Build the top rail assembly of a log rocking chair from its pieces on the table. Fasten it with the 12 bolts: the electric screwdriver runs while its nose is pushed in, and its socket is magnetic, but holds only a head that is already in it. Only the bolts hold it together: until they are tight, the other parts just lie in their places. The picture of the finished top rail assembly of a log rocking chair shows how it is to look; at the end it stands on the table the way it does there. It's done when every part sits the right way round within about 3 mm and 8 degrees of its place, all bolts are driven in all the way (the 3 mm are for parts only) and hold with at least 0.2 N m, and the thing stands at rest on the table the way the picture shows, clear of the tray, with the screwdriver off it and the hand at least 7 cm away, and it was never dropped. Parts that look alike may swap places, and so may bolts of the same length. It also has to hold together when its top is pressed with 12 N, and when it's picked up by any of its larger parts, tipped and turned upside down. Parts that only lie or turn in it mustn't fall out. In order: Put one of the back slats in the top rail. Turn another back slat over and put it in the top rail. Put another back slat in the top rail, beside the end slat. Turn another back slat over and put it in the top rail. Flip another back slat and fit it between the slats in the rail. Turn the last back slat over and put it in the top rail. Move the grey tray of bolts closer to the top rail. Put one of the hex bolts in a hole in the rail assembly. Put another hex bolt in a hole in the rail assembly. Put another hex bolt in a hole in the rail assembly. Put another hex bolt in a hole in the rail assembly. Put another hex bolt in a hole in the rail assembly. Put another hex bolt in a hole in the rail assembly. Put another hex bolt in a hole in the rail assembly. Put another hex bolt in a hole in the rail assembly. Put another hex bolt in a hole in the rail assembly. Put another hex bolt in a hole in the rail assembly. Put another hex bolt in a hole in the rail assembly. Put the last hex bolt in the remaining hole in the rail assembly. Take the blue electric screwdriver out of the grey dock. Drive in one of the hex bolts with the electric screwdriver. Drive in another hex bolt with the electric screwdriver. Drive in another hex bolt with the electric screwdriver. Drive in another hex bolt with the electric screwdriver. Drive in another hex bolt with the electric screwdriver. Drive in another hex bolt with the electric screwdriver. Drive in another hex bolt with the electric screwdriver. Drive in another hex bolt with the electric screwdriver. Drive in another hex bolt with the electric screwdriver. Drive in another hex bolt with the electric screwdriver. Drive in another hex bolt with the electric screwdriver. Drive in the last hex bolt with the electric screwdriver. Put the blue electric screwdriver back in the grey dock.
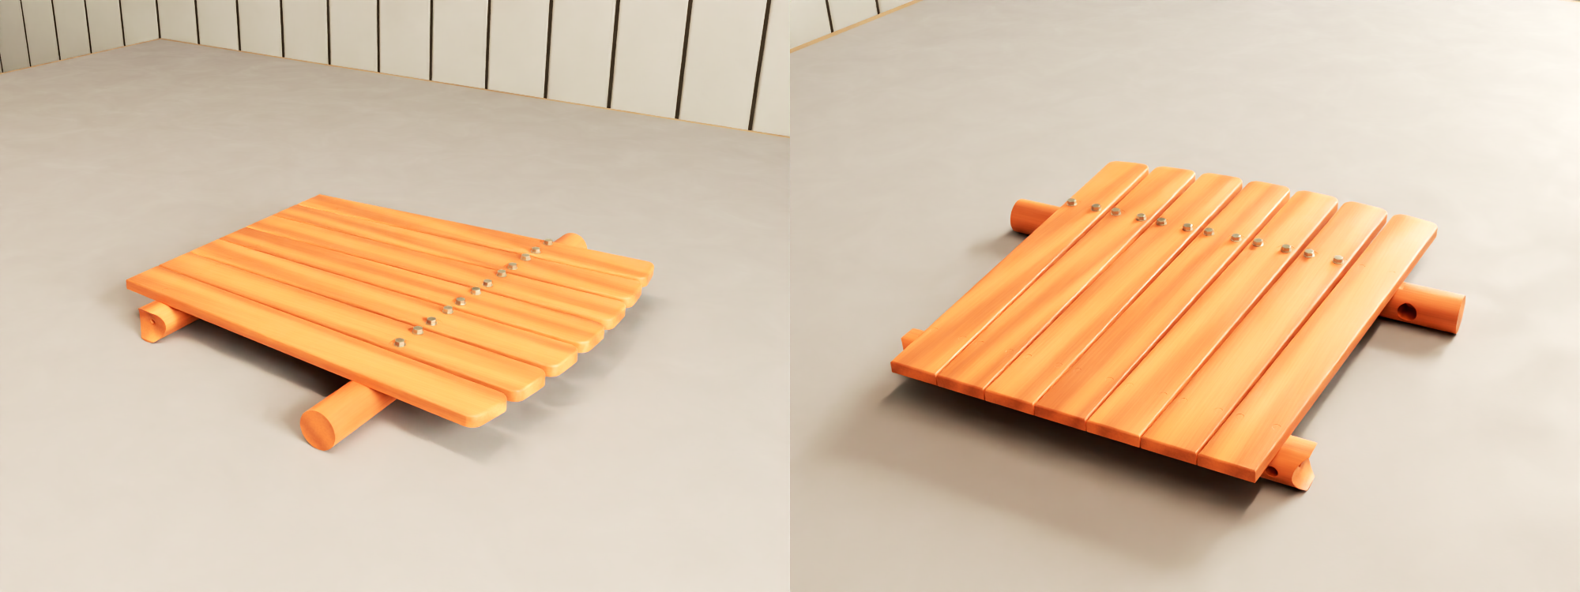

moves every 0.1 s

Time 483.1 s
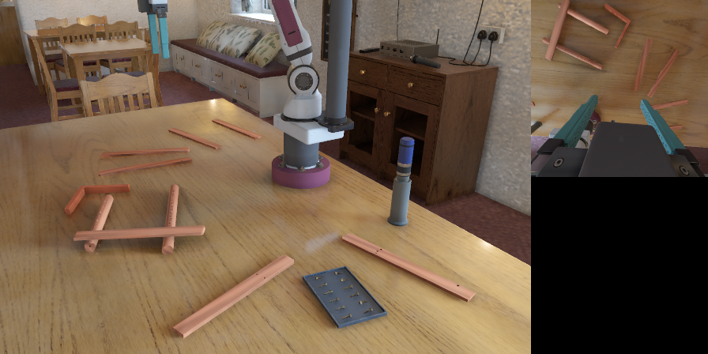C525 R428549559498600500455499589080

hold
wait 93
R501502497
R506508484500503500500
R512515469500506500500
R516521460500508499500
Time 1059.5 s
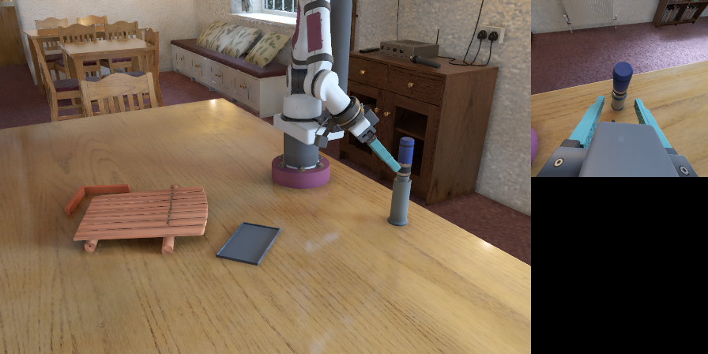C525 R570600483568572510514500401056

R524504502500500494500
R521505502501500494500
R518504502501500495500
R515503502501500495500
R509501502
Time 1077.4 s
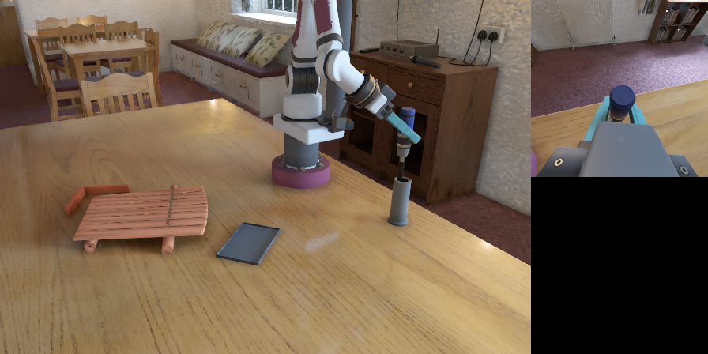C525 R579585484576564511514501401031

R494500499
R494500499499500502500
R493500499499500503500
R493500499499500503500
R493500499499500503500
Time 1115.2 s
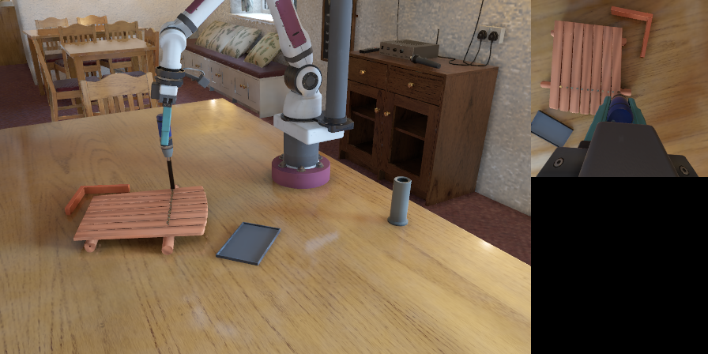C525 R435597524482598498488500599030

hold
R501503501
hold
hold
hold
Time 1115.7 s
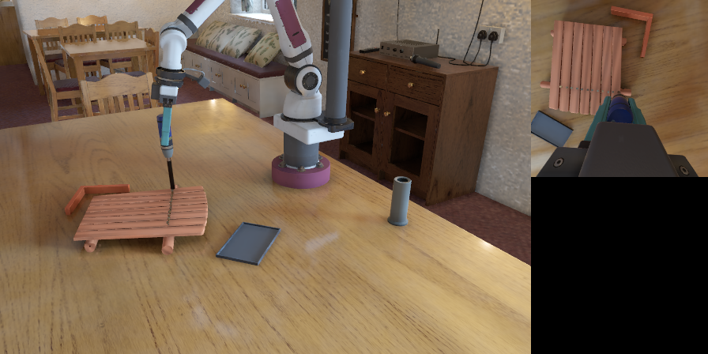C525 R435597524481598498488500599030

R500503501
hold
hold
R501503500
hold
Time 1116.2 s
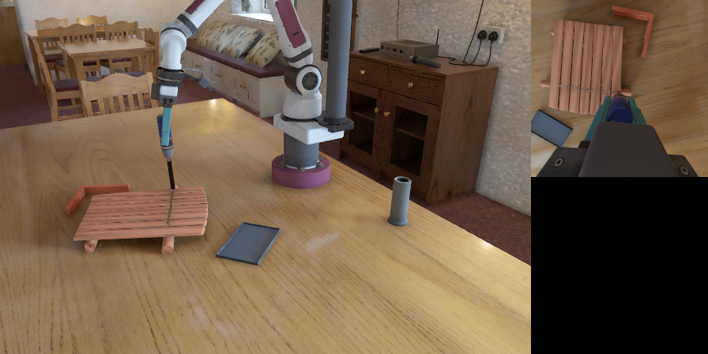C525 R435597524482598498487500599030

hold
hold
hold
hold
hold
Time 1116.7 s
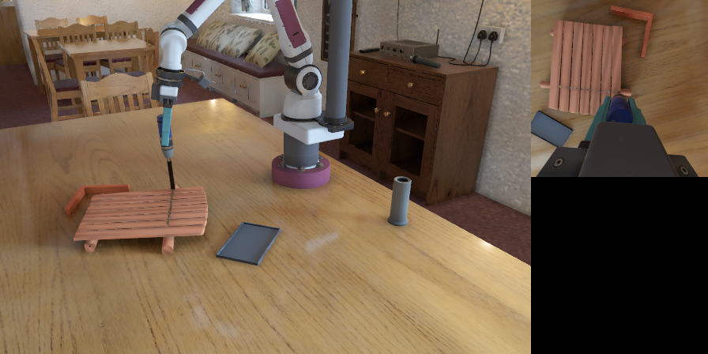C525 R435597524481598498488499599030

hold
hold
hold
hold
hold
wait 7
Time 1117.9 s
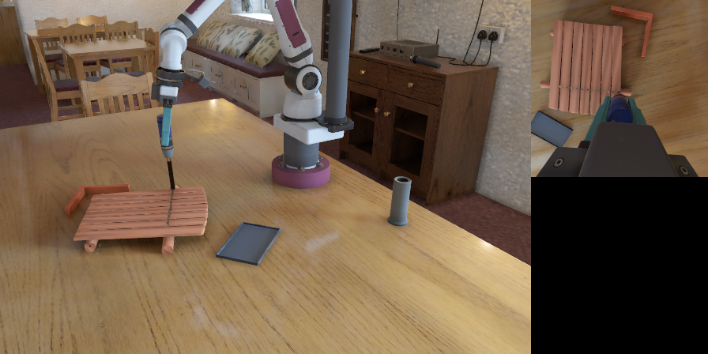C525 R435597524481598498488499599030

hold
hold
hold
hold
hold
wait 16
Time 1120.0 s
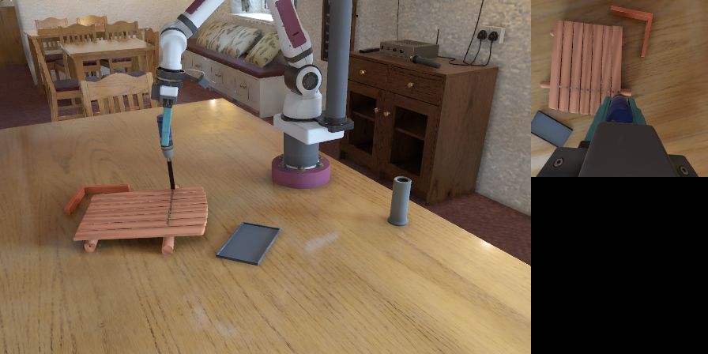C525 R435597524481598498488499599030

hold
hold
hold
hold
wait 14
R500502501
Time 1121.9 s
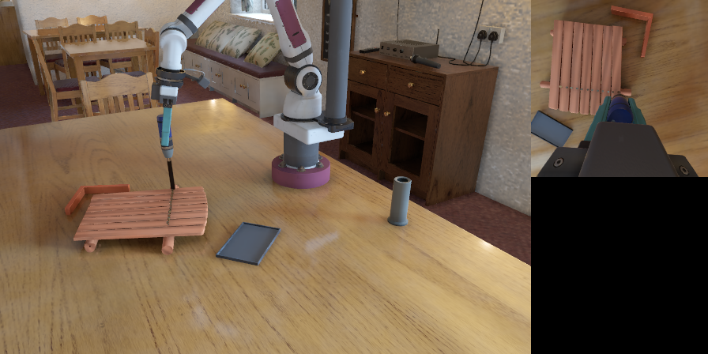C525 R435597524481598498488499599030

R500500501
R500498501
R501498500
R501499496504500501500
R501499490508500501500
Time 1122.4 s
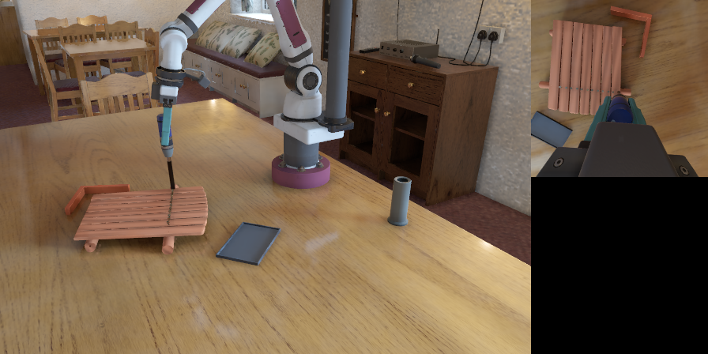C525 R435596523481598503488495599030

R502500485512500501500
R502500482512500502500
R502502481511499502500
R501503481510499502500
R501503484509499502500
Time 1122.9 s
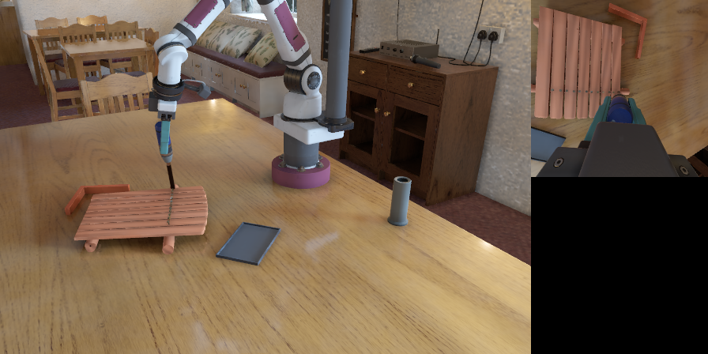C525 R436597513478593528489469594030

R502503487507499501500
R501502489506500501500
R501502490505500501500
R500502493504500502500
R500501495503499501500
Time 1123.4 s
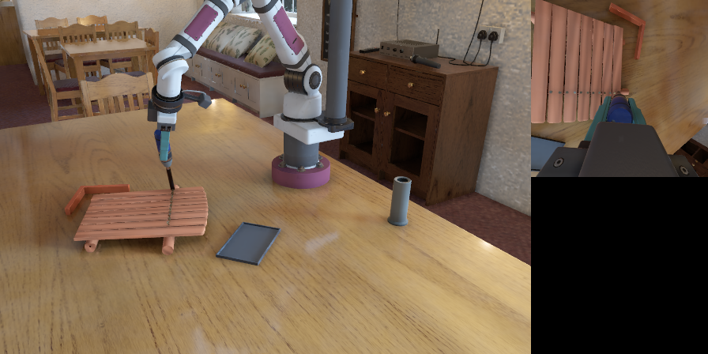C525 R437598508476589539490458590030

R500499498
R500496501
R500493503498500500500
R499491505496500499500
R498491510491500498500
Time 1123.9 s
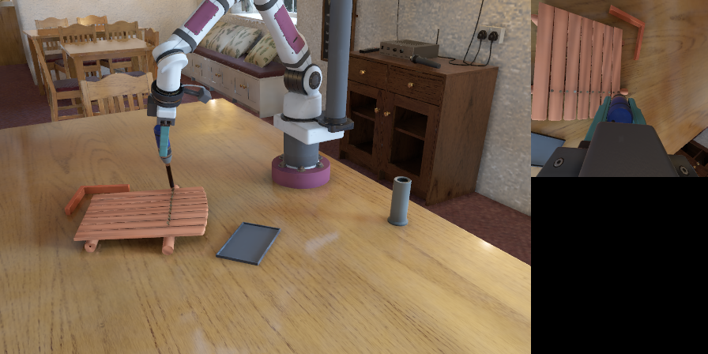C525 R436595510477591535489462592030

R496492515486501498500
R496493518484501498500
R496494519483500498500
R495496519483500498500
R496496518484500499500
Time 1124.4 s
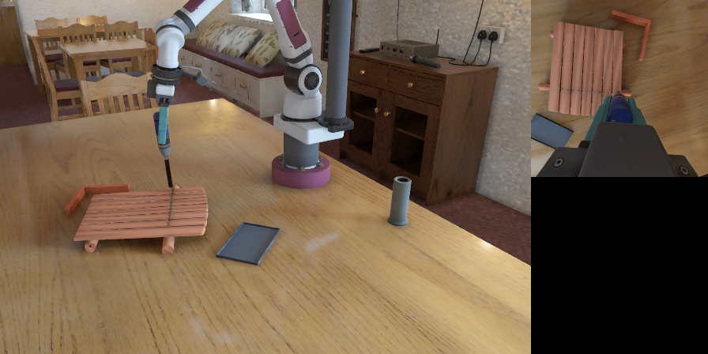C525 R434594520481598504488493599030

R497497511490500500500
R499499504
R500499501
hold
hold
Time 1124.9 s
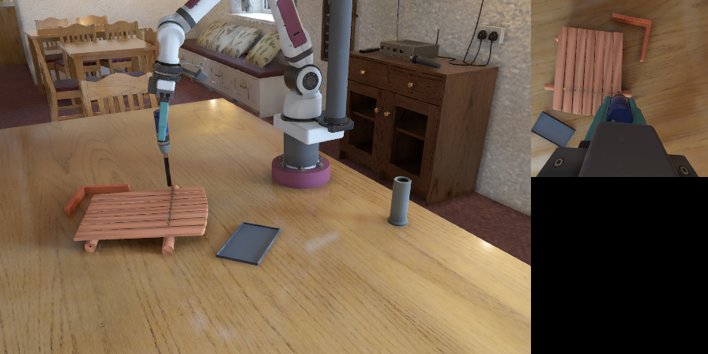C525 R433593523480598499488499599030

hold
hold
hold
hold
hold
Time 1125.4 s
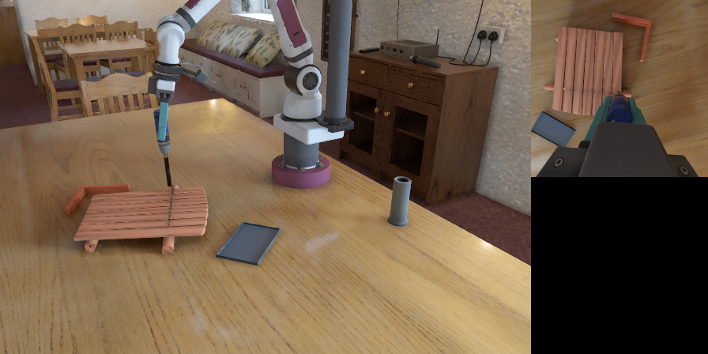C525 R433593523480598499488499599030

hold
hold
hold
hold
hold
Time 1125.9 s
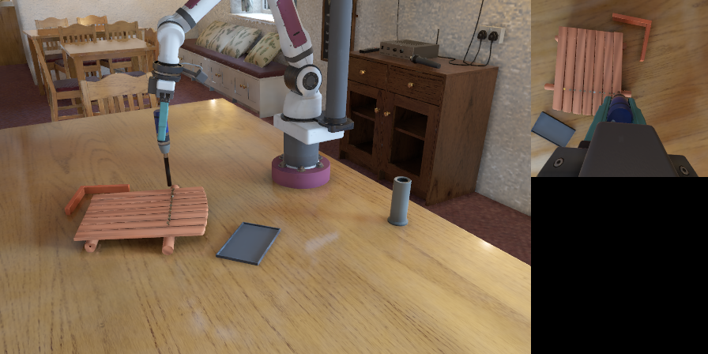C525 R433593523480598499488499599030

hold
hold
hold
hold
hold
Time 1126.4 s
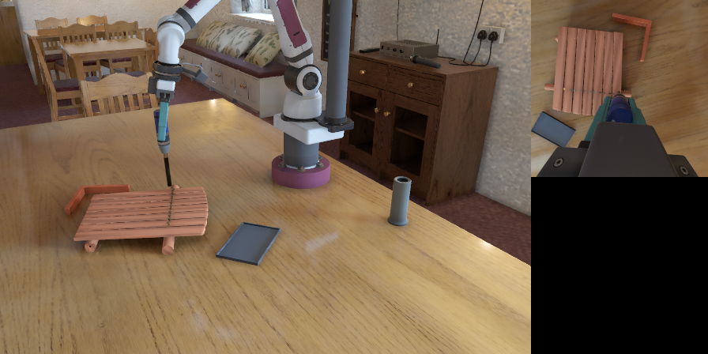C525 R433593523480598499488499599030

hold
hold
hold
hold
hold
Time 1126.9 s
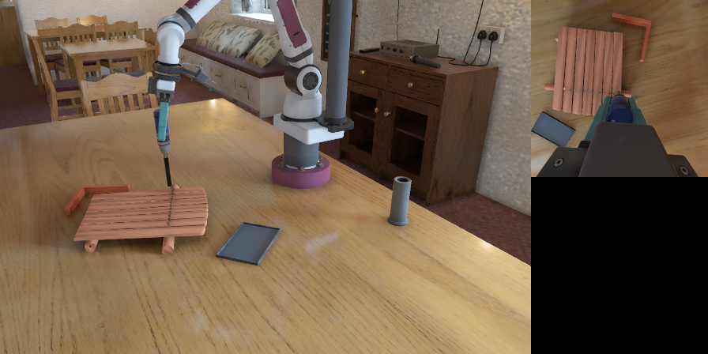C525 R433593523480598499488499599030

hold
hold
hold
hold
hold
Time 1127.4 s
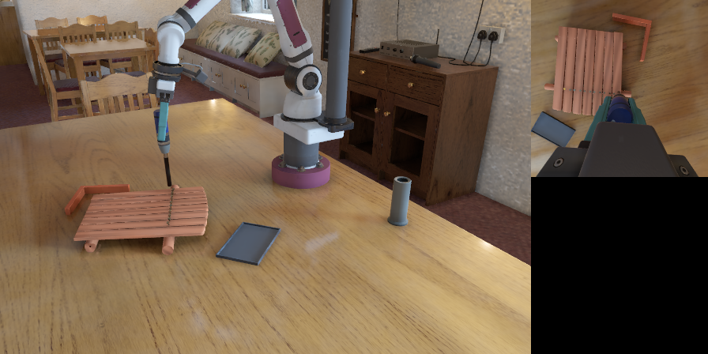C525 R433593523480598499488499599030

R501499498
R502499496
R503499495
R503500495
R503500496
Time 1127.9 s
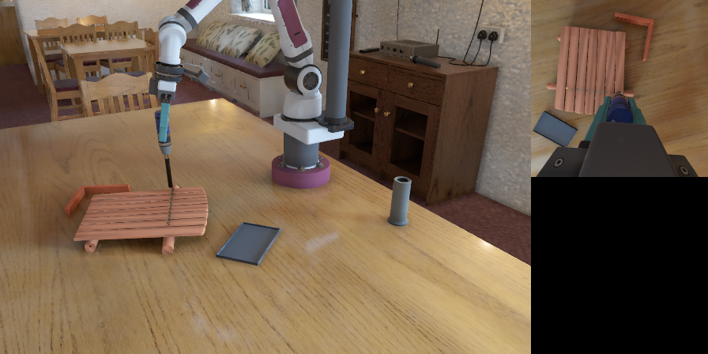C525 R434593520480598499488499599030

R504500496
R504500495
R502501497
R501502499
R500502500
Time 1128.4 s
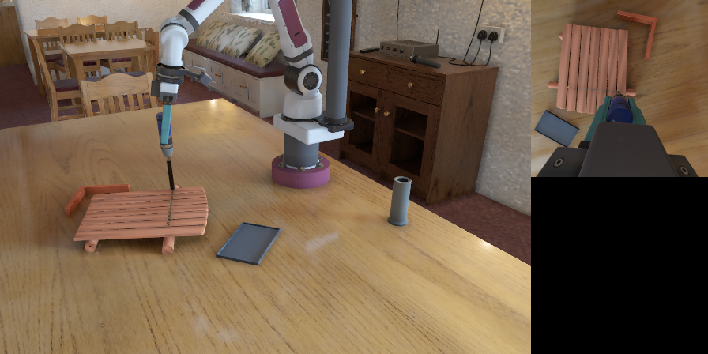C525 R436594519480598499488499599030

R500501500
R500501501
R500502501
R500503500
R500503500
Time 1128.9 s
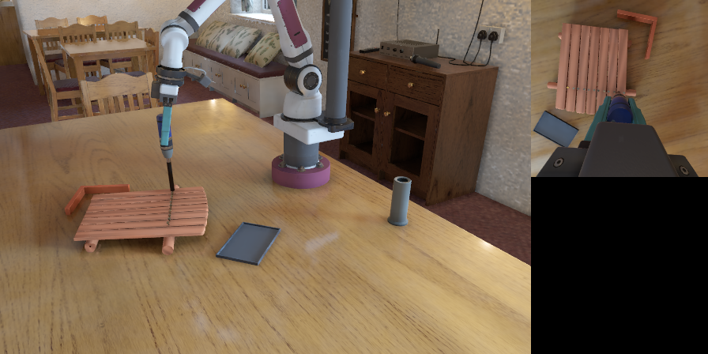C525 R436595519480598499488499599030

R500505500
R500505500
R500504500
R500504500
hold
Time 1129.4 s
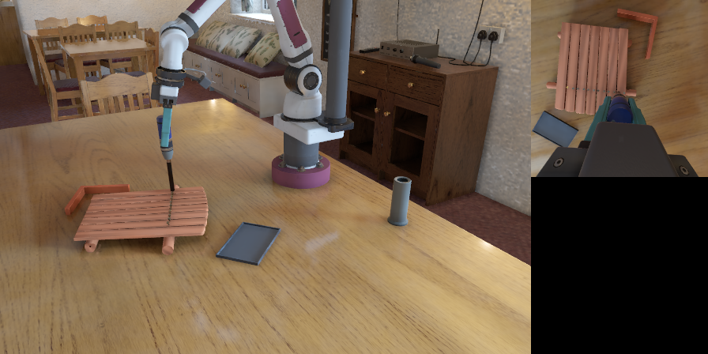C525 R436596519480598499488499599030

hold
hold
hold
hold
R501504500
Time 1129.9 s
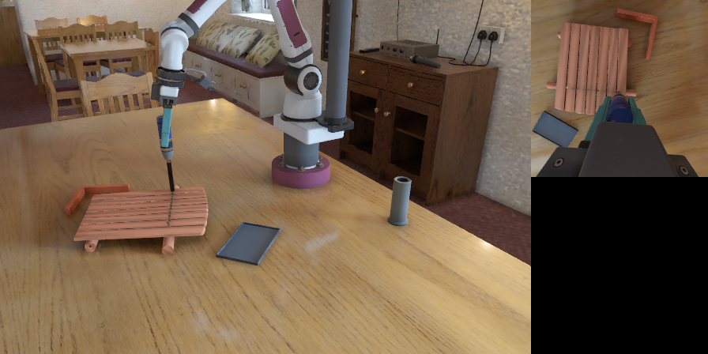C525 R436596519480598499488499599030

hold
hold
hold
hold
R500504501
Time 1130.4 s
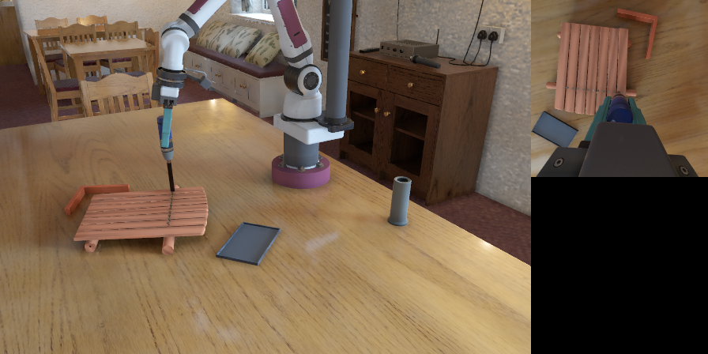C525 R436596519480598499488499599030

hold
hold
hold
R500504500
hold
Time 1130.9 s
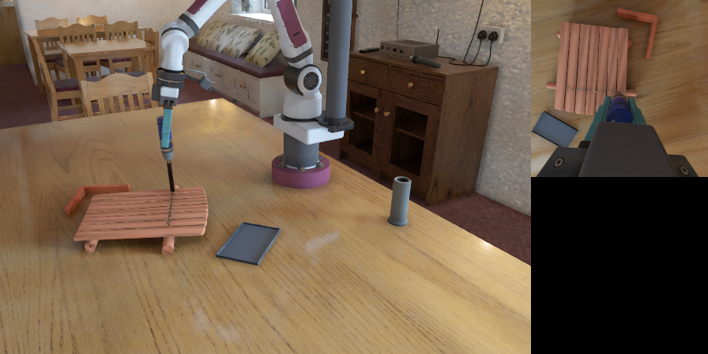C525 R436596519480598499488499599030

R500504500
hold
hold
hold
hold
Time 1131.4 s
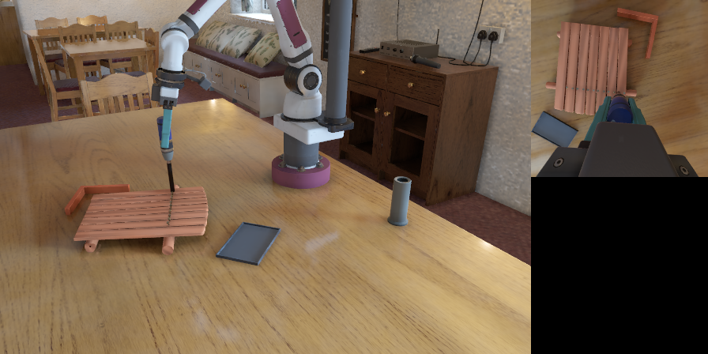C525 R436597519480598499488499599030

R500504500
R500504501
hold
hold
R500504500
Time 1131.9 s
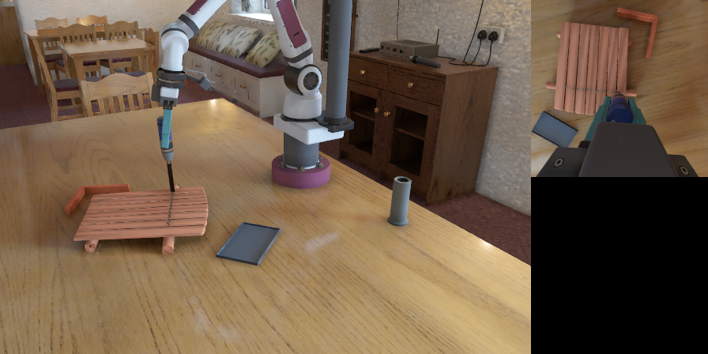C525 R436597519480598499488499599030

hold
hold
hold
hold
R500504501
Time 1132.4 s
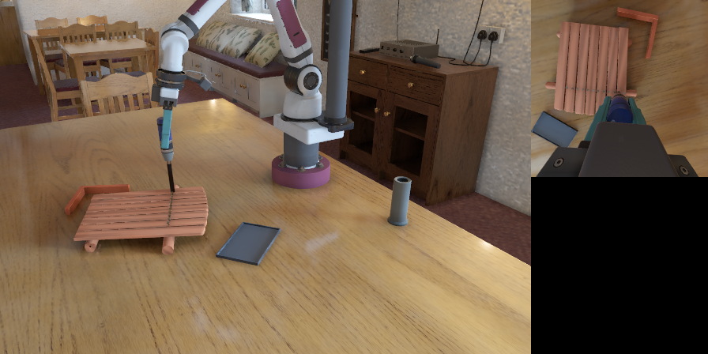C525 R436597519480598499488499599030

hold
hold
R501504500
hold
hold
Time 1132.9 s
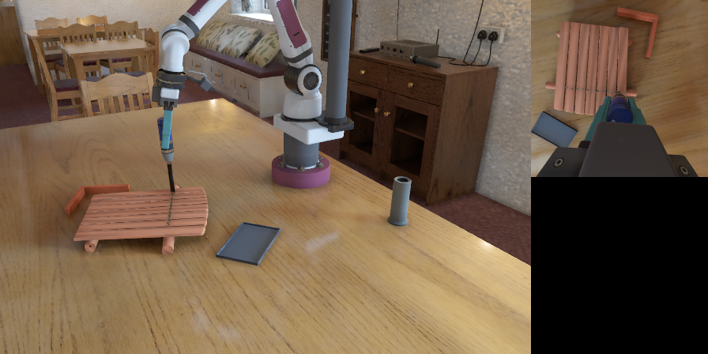C525 R436597519480598499488499599030

hold
hold
R500504500
hold
hold
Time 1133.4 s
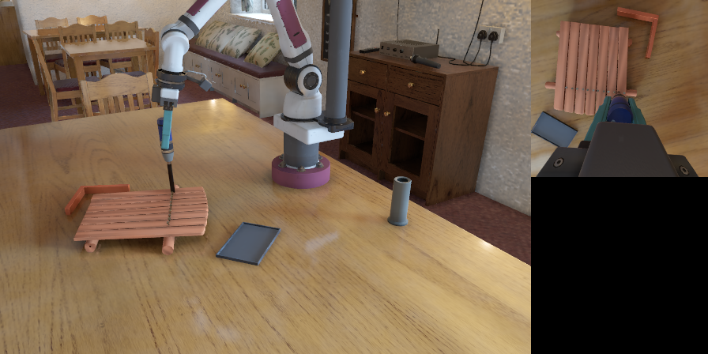C525 R436597519480598499488499599030

hold
hold
hold
hold
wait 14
R500503501
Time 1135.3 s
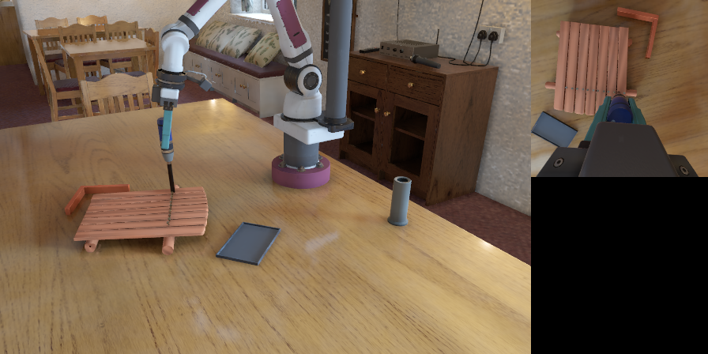C525 R436597519480598499488499599030

R499501501
R499499501
R500499500
R501500497503500500500
R501501492507500501500
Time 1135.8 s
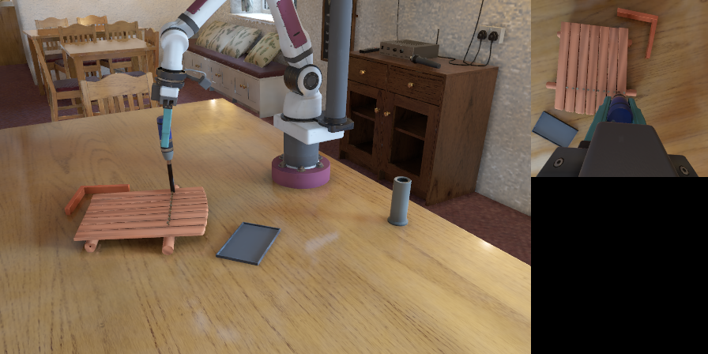C525 R436596519480598500488497599030

R502502487511500501500
R502502483513500501500
R502503481513500502500
R502503482512499502500
R501503484509499502500
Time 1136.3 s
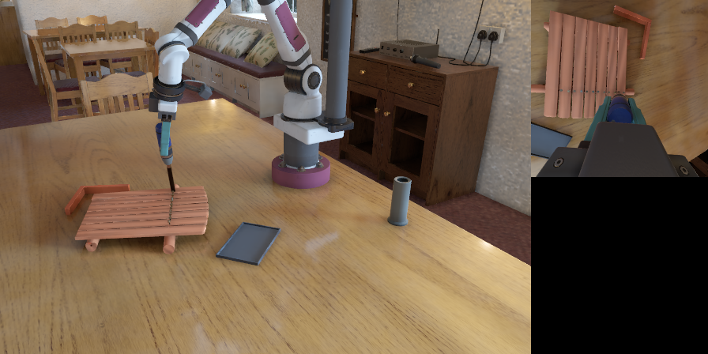C525 R437597510478594526489471595030

R501503486507499501500
R501504488506499502500
R501503490506500502500
R501502492505500501500
R501501495503500500500
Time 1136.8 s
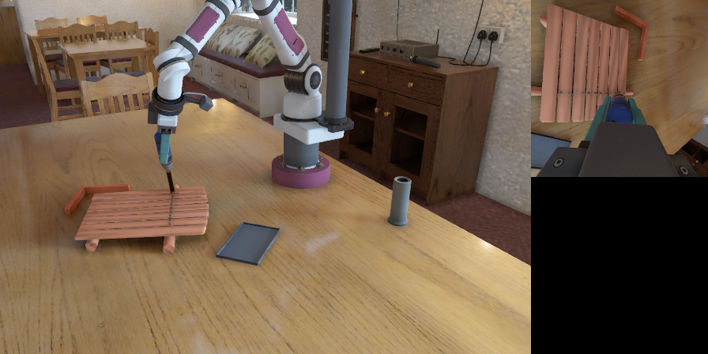C525 R438598503475589539490457590030

R500499497501500500500
R500496500
R500493502497500500500
R500491504496500500500
R500491509492500499500
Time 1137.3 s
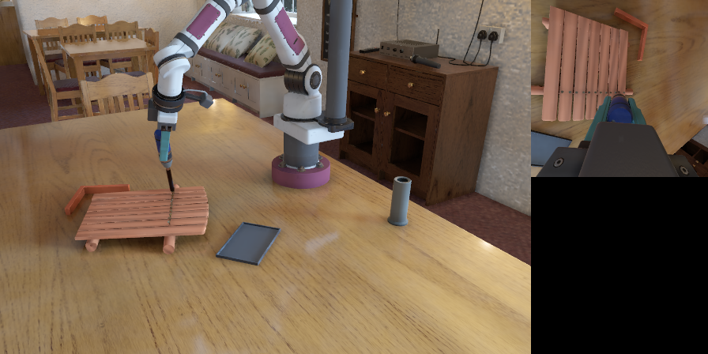C525 R438596504475589537490459591030

R500492516487500498500
R500493520484500497500
R500493521483500498500
R500495521482500498500
R501495521483500498500
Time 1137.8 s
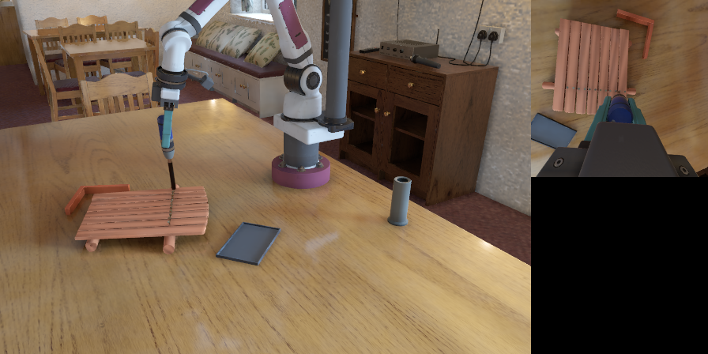C525 R437593515479597509488489599029

R501496516489500499500
R500498507495500500500
hold
hold
hold
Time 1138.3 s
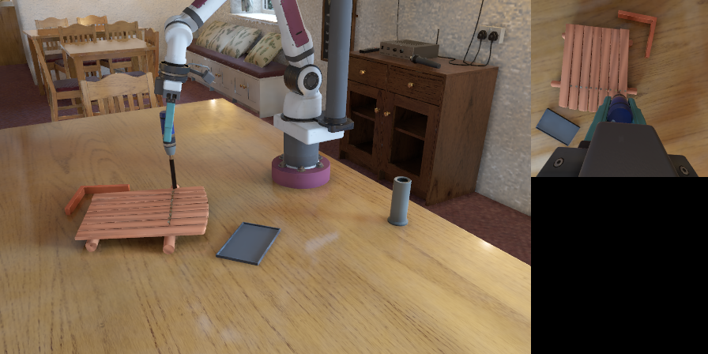C525 R438593519479598498488499599030

hold
hold
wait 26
R499499498
R499499496
R499499495
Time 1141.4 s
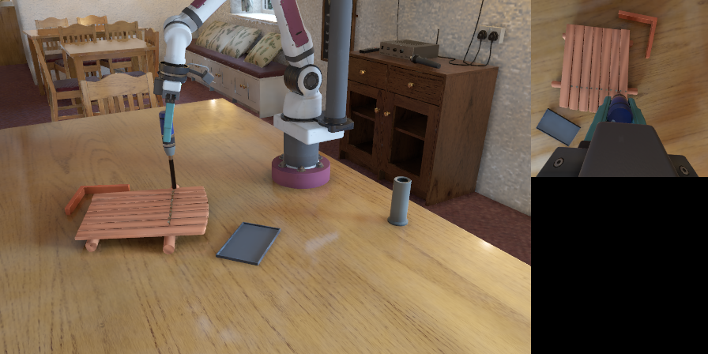C525 R437593518480598498488499599030

R498500494
R497501495
R498501498500500500500
R500501500
R500501500
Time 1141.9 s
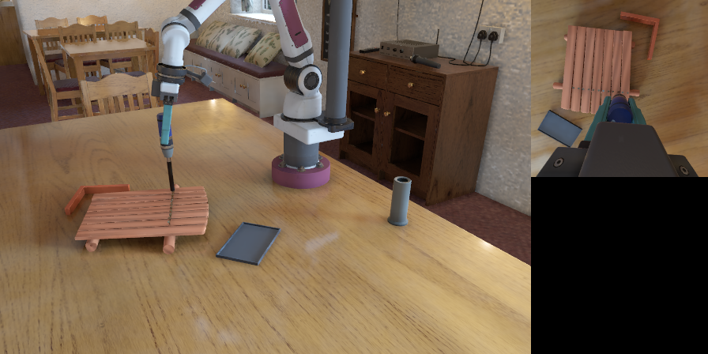C525 R436594517480598498488499599030

R500502500
R500502500
R501502500
R501504500
R501505500
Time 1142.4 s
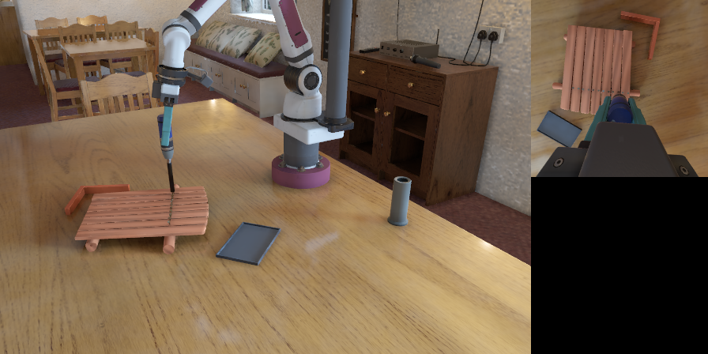C525 R437595516479598498488499599030

R500506500
R500507500
R501505500
hold
hold
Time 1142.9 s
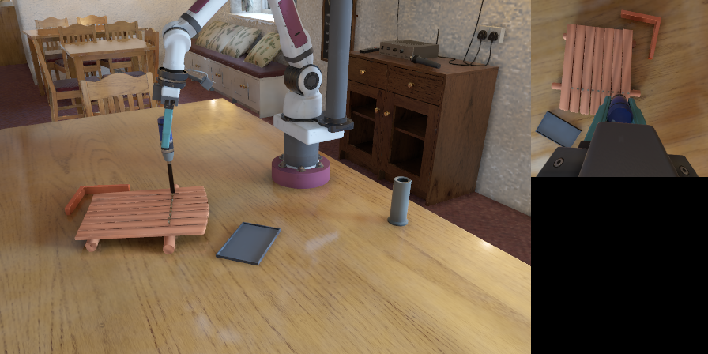C525 R437596516479598498488499599030

hold
hold
hold
hold
hold
